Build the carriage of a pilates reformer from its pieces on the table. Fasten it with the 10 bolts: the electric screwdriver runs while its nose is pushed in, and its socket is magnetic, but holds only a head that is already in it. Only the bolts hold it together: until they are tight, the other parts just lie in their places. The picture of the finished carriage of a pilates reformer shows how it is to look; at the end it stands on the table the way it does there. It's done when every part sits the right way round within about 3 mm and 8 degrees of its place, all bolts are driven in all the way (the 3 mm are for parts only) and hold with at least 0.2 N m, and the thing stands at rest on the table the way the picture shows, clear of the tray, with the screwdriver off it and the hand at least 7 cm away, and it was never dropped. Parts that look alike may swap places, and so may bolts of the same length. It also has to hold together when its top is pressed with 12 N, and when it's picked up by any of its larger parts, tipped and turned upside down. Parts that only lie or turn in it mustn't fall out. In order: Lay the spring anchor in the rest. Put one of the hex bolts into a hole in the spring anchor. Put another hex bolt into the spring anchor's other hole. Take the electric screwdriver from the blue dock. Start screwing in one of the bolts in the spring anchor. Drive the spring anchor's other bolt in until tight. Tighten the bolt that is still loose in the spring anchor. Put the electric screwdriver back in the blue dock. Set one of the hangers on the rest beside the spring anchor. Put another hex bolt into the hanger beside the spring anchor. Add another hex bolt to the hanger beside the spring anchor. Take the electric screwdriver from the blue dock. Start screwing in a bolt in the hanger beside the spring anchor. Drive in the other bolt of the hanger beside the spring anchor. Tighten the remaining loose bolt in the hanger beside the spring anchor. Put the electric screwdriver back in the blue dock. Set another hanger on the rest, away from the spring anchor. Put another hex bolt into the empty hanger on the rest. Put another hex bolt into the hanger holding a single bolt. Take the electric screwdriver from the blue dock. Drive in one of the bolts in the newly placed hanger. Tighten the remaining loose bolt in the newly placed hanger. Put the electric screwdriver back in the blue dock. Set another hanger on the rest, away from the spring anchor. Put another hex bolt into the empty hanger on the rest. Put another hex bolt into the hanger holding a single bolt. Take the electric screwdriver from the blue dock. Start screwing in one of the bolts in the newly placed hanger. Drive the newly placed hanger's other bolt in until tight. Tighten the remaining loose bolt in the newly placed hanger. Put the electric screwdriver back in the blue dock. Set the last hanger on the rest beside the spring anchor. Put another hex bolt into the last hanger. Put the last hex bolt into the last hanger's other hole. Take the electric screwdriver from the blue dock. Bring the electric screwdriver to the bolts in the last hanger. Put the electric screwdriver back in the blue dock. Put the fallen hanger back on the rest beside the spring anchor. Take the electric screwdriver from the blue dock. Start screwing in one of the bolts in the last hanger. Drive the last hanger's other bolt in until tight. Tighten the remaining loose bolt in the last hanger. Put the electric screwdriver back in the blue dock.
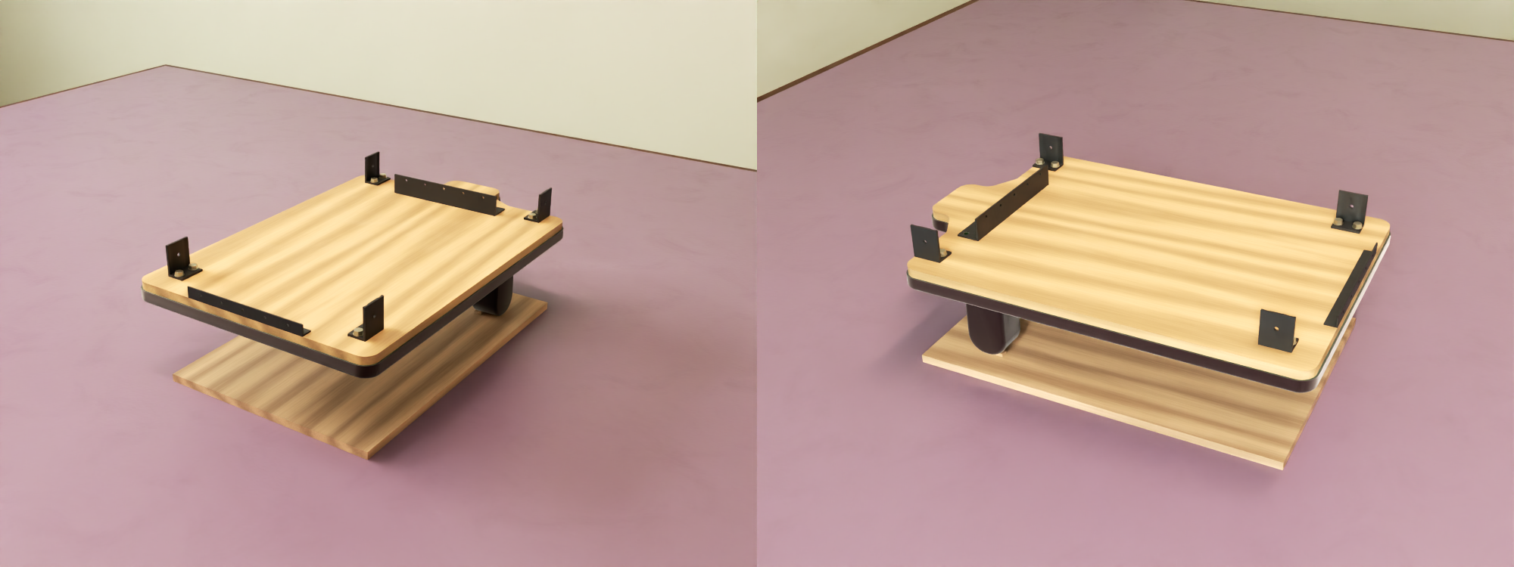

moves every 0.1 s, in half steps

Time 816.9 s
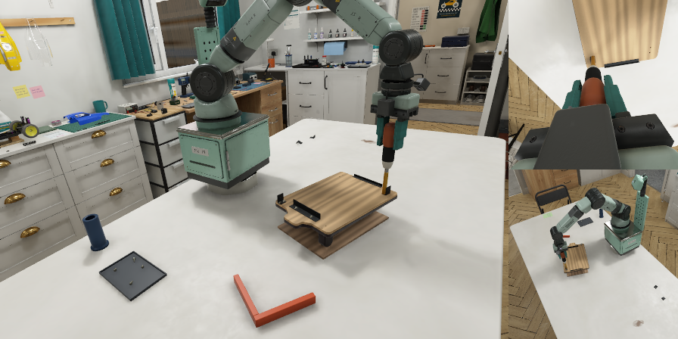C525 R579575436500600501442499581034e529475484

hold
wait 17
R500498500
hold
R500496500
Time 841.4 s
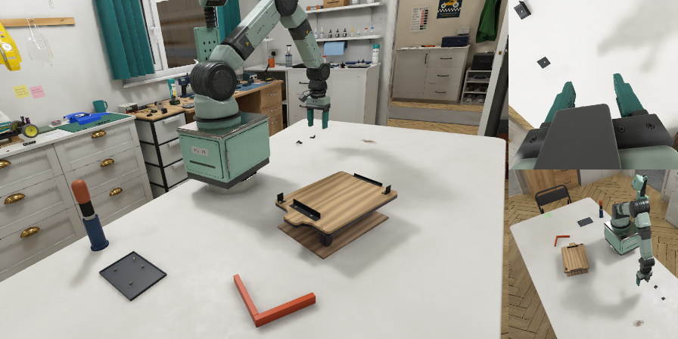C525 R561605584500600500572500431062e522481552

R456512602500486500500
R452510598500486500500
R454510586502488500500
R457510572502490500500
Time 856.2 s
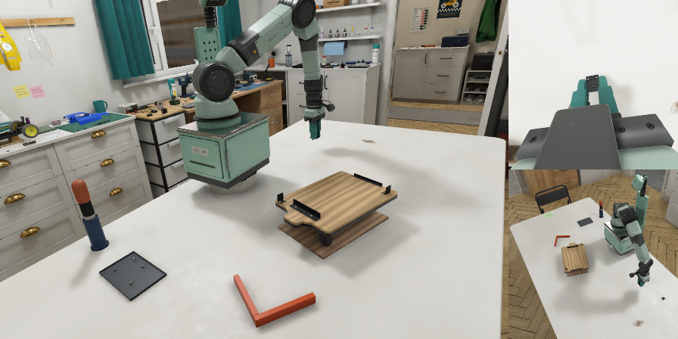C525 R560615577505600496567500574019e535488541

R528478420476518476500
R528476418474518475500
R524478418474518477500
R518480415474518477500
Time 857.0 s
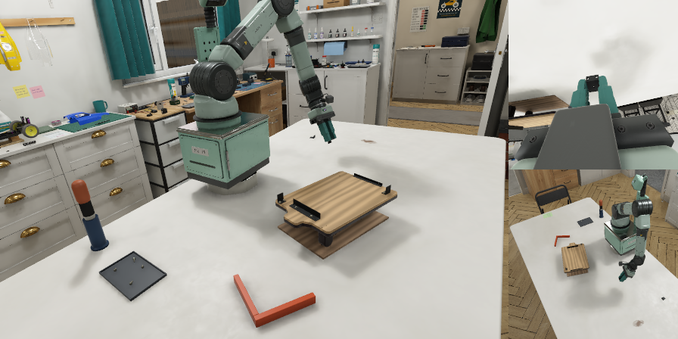C525 R568607541529585456584500555019e520482556

R501486408470518481500
R499484409469518483500
R496486411469518485500
R495488409469518485500
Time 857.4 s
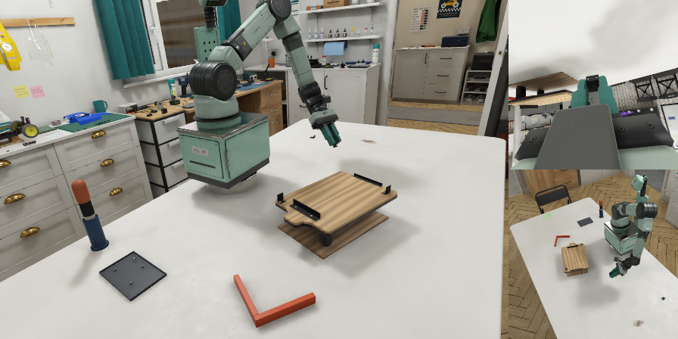C525 R567604522531570435590500543019e518487563

R493488409469518487500
R489490407469518487500
R487492406469518489500
R483492406467518489500
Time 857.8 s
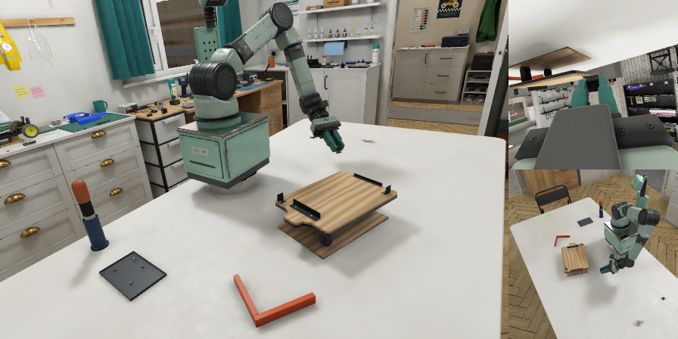C525 R565602503527551418595500531019e521497568

R481492404467518491500
R477494403469516491500
R473496401469518493500
R469494401467518493500
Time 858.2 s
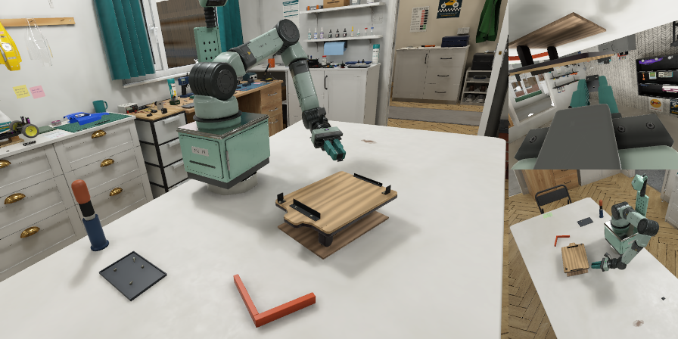C525 R560600482517528406598500518019e527512569

R469498407468516495500
R468504415472516497500
R474512433478512498500
R482518454484508498500
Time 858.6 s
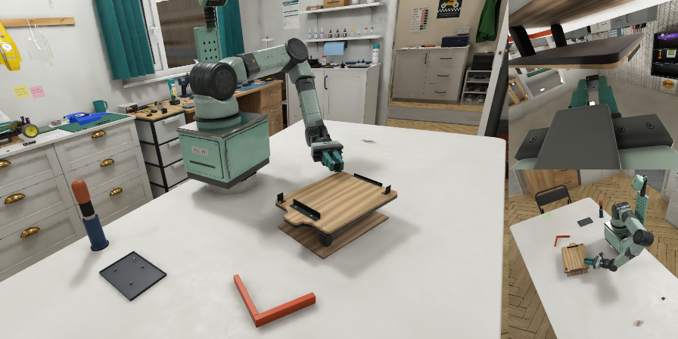C525 R554601464507508401600500507019e534529566

R489520473490504499500
hold
hold
R500500500
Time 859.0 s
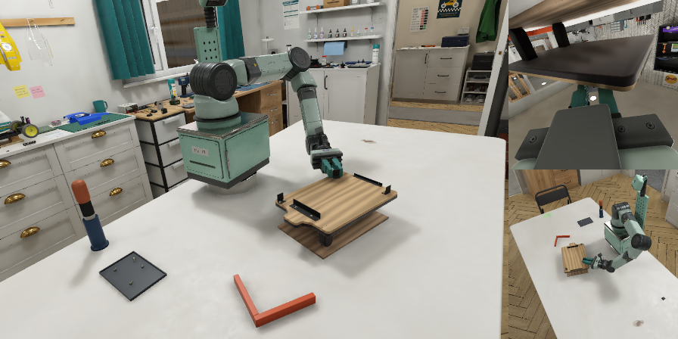C525 R552604461505504400600500505019e535535565

hold
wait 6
R500502500
R500504500
R500508500
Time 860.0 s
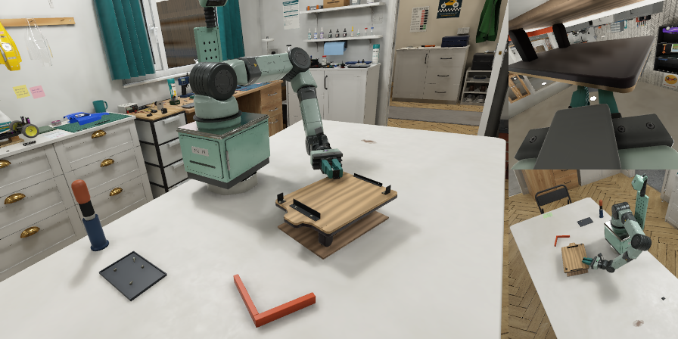C525 R552604461505504400600500505019e535535564

R500510500
R498510500
R498508500
hold
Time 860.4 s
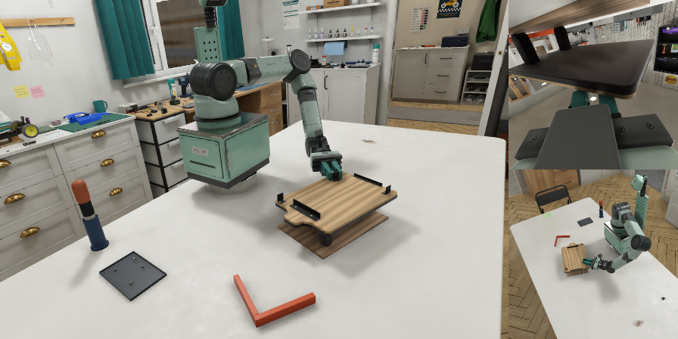C525 R552606461505504400600500505019e536537564

R502502500500500500515
R502500500500500500513
R500500500
hold
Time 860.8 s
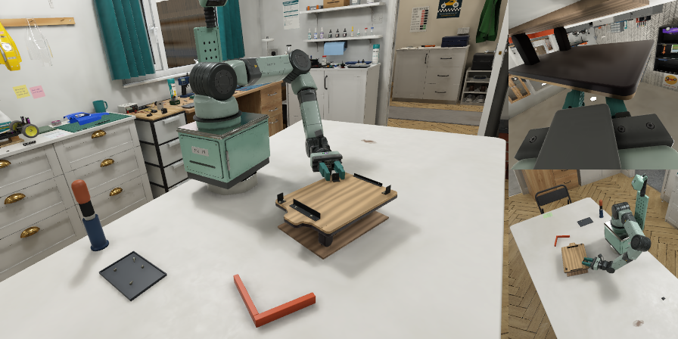C525 R552606461505504400600500505034e536537564

hold
R500494504
R499488506
R499490506
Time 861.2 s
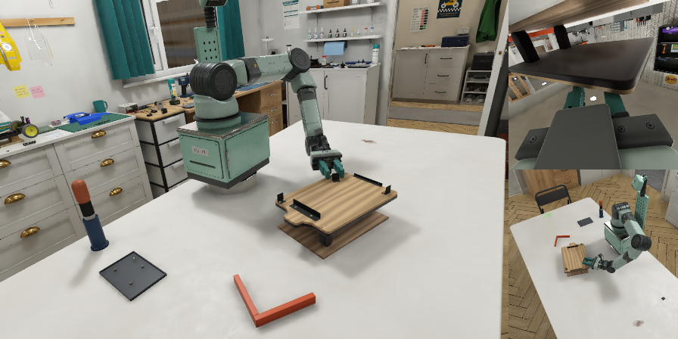C525 R552605461505504400600500505032e535536565

hold
hold
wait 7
Re516482481
hold
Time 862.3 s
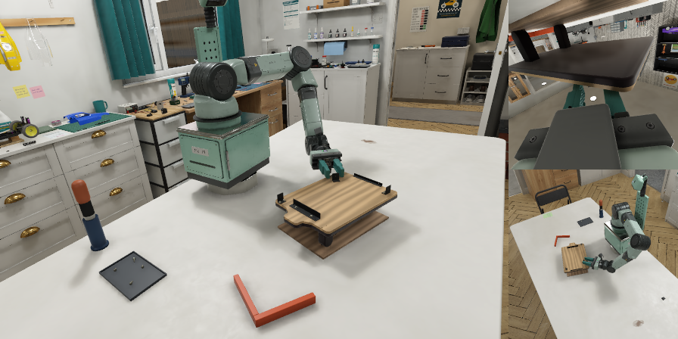C525 R552604462505504400600500505032e536534563

hold
hold
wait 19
R500498500504500500500
R500498500514500501500
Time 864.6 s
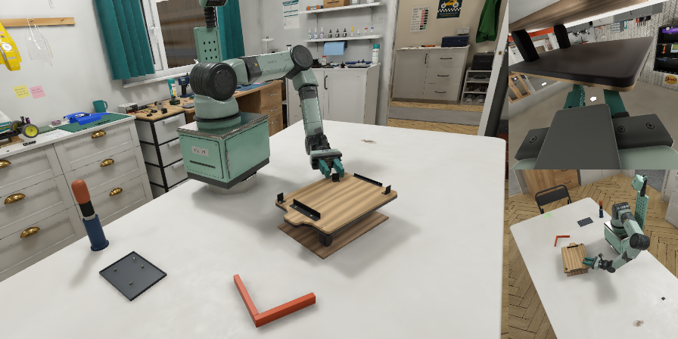C525 R552604462505505400600500505032e537532562

R500496500524500502500
R500496500532500501500
R500498500536500501500
R498498500538500504500
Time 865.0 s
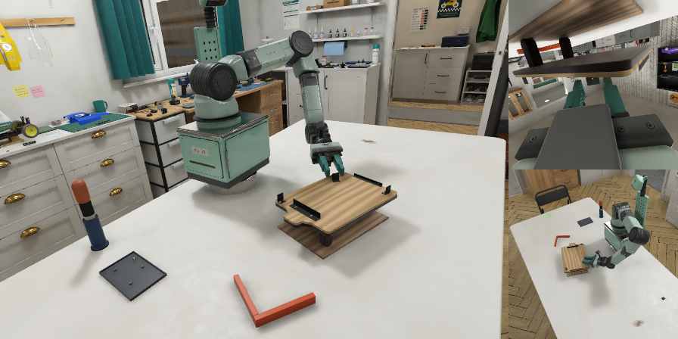C525 R552604462505526404600500506032e537519559

R500498500540500504500
R500498498540500502500
R500498498538500502500
R500498500538500504500
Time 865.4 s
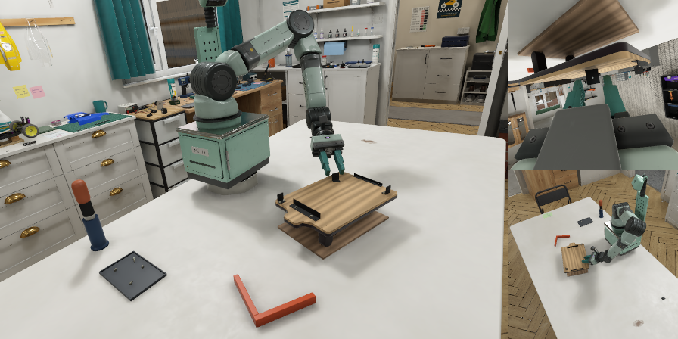C525 R552603462505552415600500506032e537502551

R500498500538500504500
R500498498540500504500
R500498498540500502500
R500498498540500504500
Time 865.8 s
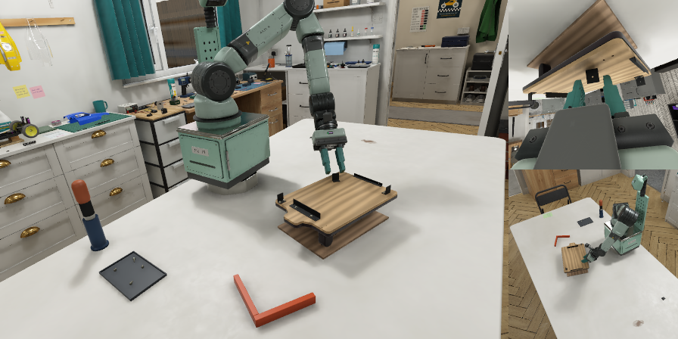C525 R552603461504574433600500506032e536488538

R500500500538500504500
R500500498538502502500
R500500498540502502500
R500500498540500504500
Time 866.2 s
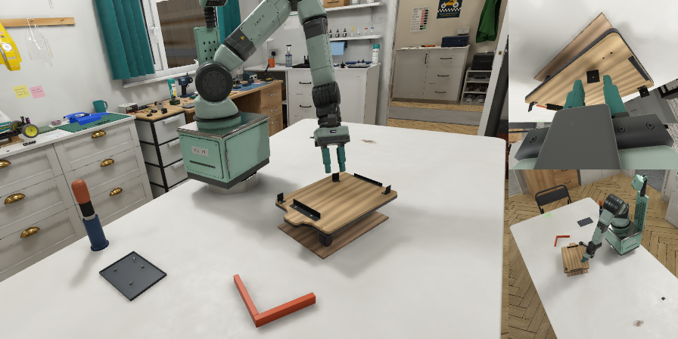C525 R552603461502590456600500505032e532474511

R500500500540500504500e455464341
R500500500538500504500
R500502500538500502500e449496362
R498504500536500501500
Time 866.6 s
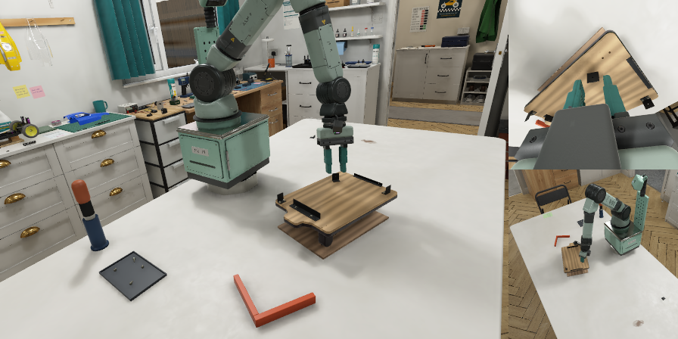C525 R552603461501598482600500505032e521470480

R498506500532498503500
R498508500524498502500
R500508502514500501500
R500504502508500501500
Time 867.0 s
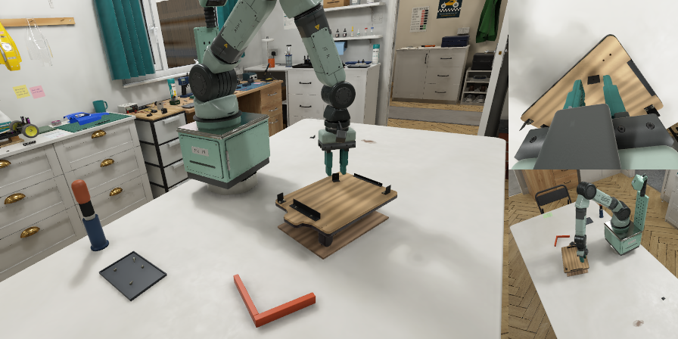C525 R552604461500600499600500506032e514473463

hold
hold
hold
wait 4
R498502500
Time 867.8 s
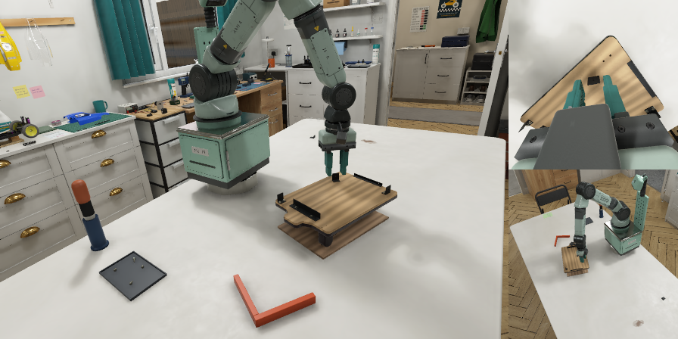C525 R552604461500600500600500506032e514473462

R500508498
R500514498
R502516500
R502514500
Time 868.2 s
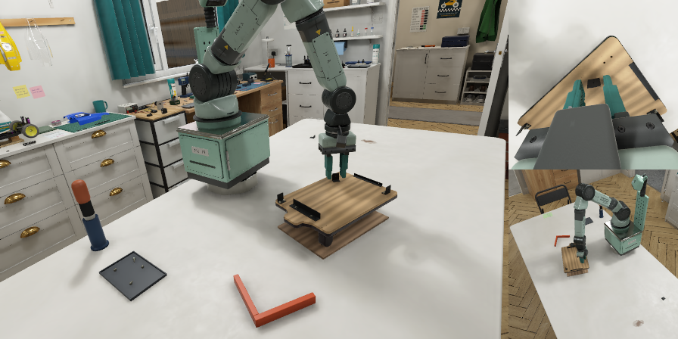C525 R552607461500600500600500506032e515475461

R500510500
R500508498
hold
R500502500500500500468
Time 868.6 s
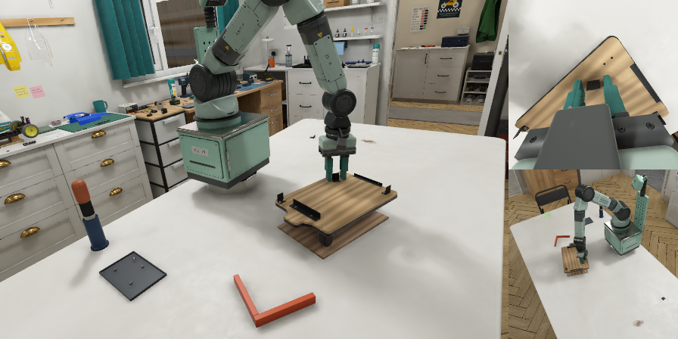C525 R552608461500600500600500506032e516476461

hold
hold
hold
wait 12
R500498502500498500500
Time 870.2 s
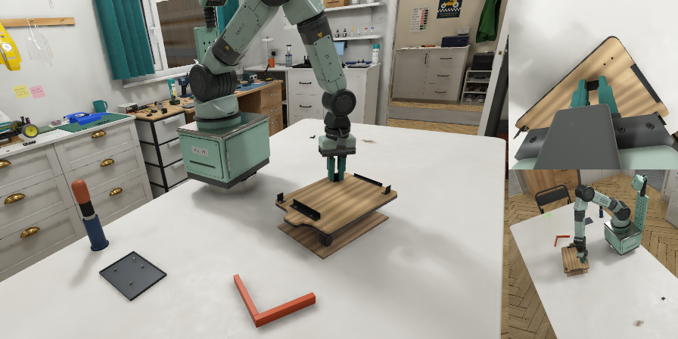C525 R552608461500600500600500506019e516476461

R501490508500490500500
R504482516500478500500
R506482525500468500500
R507488529500464500500
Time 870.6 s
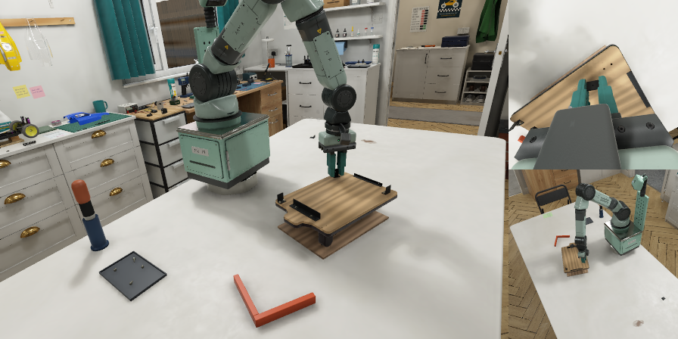C525 R553605464500600500598500520019e515474462

R507492533500462500500
R507494533500462500500
R507494531500464500500
R507496527500468500500
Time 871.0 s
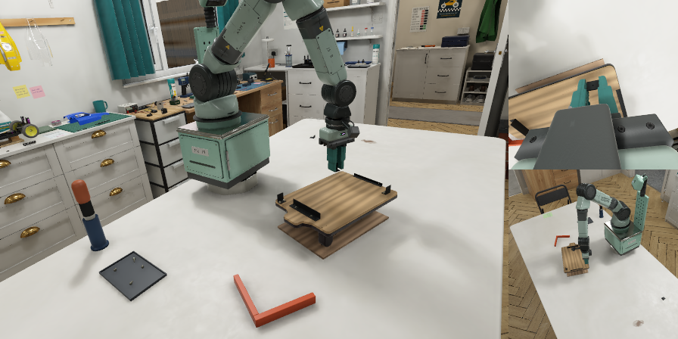C525 R554604470500600500589500545019e516474464

R504498520500476500500
R503500514502484500500
hold
R500500502500498500500
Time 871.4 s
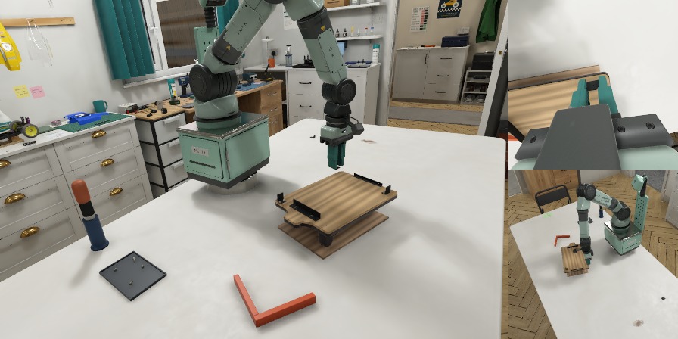C525 R555604474500600500582500557019e516474464

hold
hold
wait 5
R502500498
R505504494
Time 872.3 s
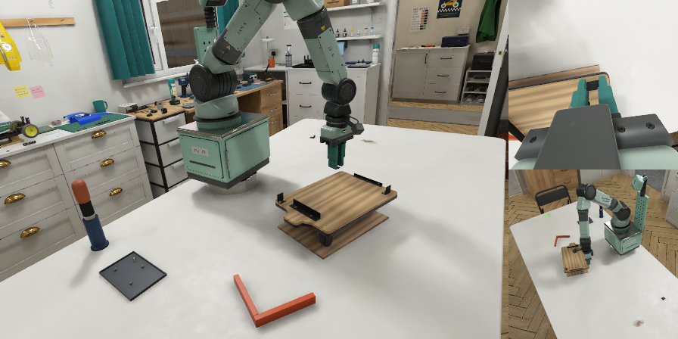C525 R555604474500600500582500557019e516474464

R507510491
R509516487498500498500
R511518485
R509514489500500500500
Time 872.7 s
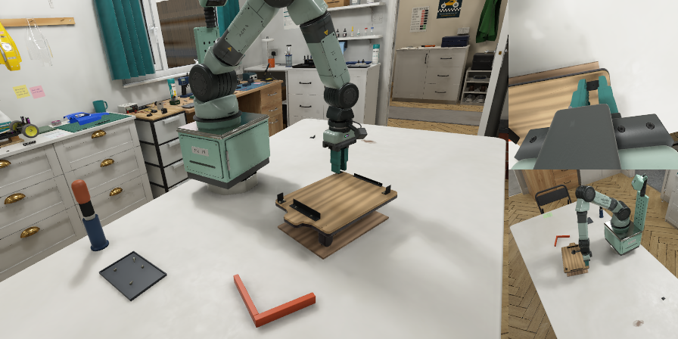C525 R557607471500600499582500557019e518476463

R507510493
R505506494
R502504496
hold
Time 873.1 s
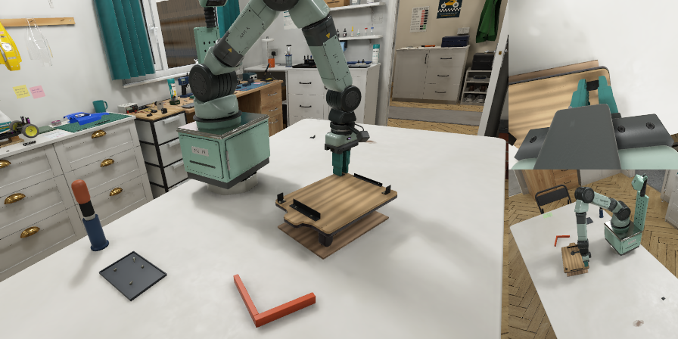C525 R558608470500600500582500557019e519478462

R500500500500500500514
R500500500500500500513
hold
hold
hold
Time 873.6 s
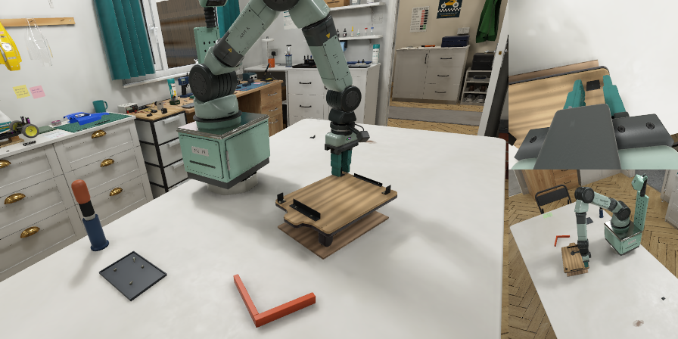C525 R558608470500600500582500557032e519478462

hold
R500498500
R500490500
R500480500
R500468500
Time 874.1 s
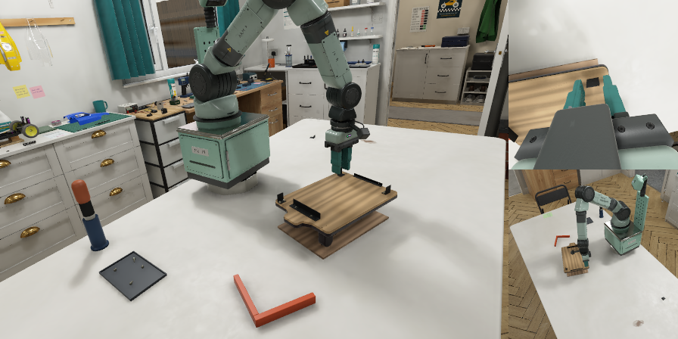C525 R558605470500600500582500557032e518477462

R500466500
R500478500
hold
R500500500
hold
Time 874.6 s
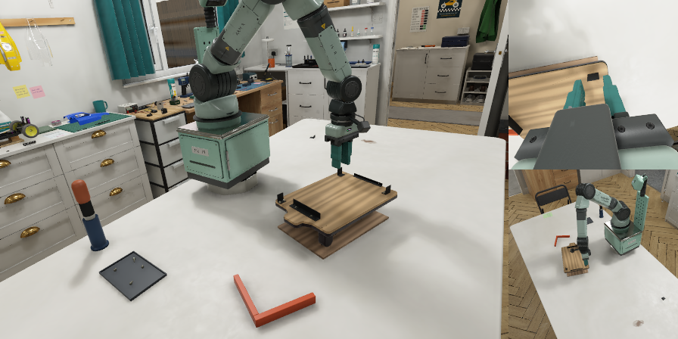C525 R558601470500600500582500557032e514474462

Re495504489
hold
hold
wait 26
R494490495500504500500
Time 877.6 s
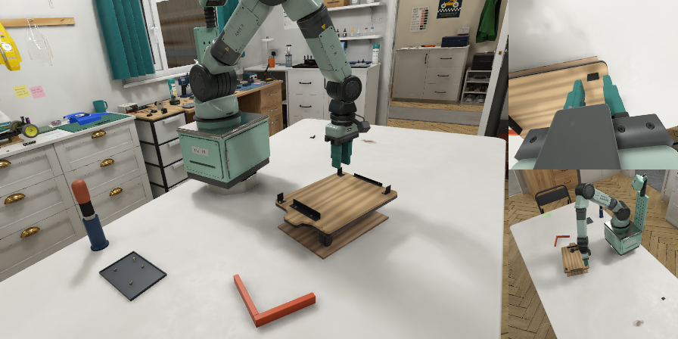C525 R558601470500600500582500557032e514475460

R485474489502514500500
R472466481502524502480
R460472474504532502500
R457484472504536502500
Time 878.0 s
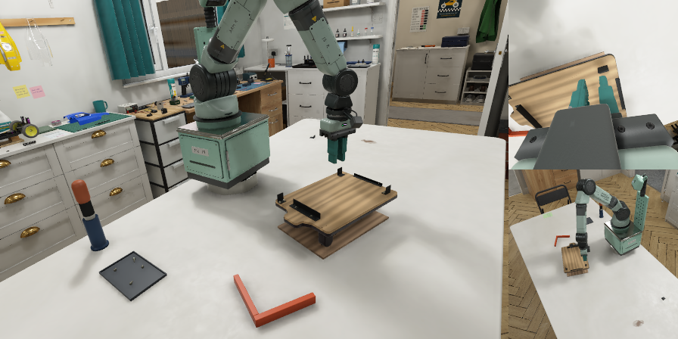C525 R554596467500600501589500546020e507470460

R455492470504538502500
R452498473506536501500
R451500471506538501500
R451500471504538502500
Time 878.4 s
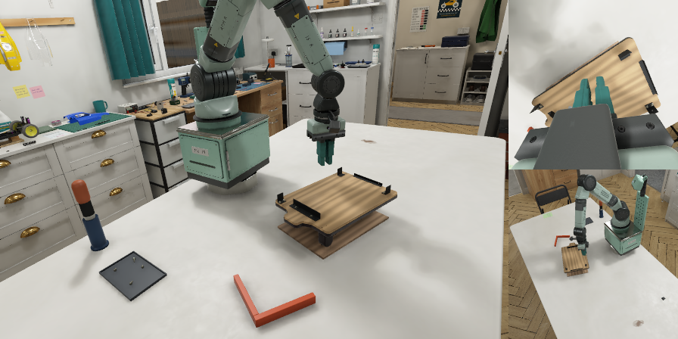C525 R542595460500600505599499517012e499467458

R453500471504538502500
R453502471504538500500
R455504470504538498500
R453504471506538501500
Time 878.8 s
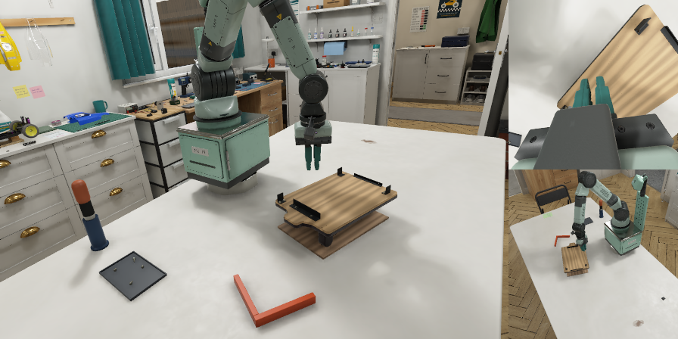C525 R532595454501600508599500489012e492465456

R453504471506538501500
R453506469504536498500
R453508467504538498500
R453510467504538498500
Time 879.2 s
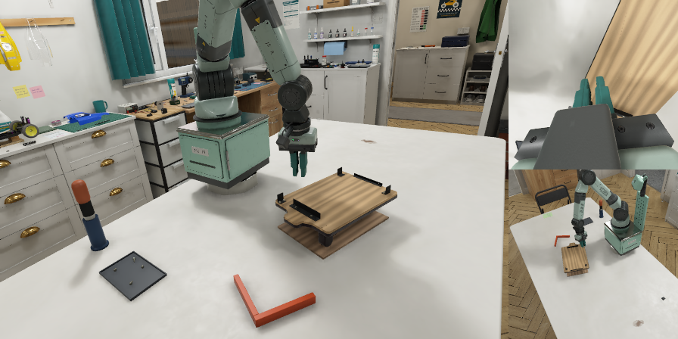C525 R523596449504599511594500465012e484465452

R451510471504538498500
R449508471504538498500
R449508471504538498500
R449508471502538498500
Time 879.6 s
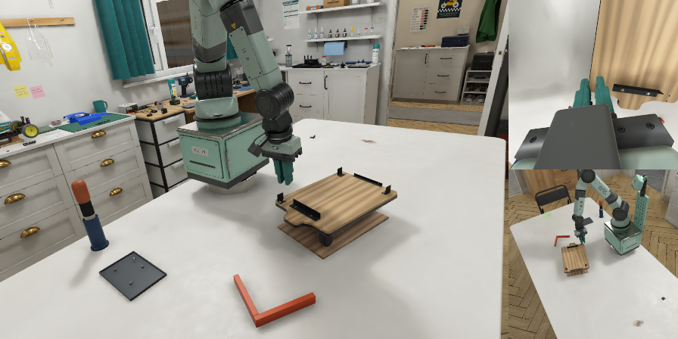C525 R512598442510599512578500438012e475466449

R448508473502538496500
R448508473502538496500
R450508473504536496500
R449508471502538496500
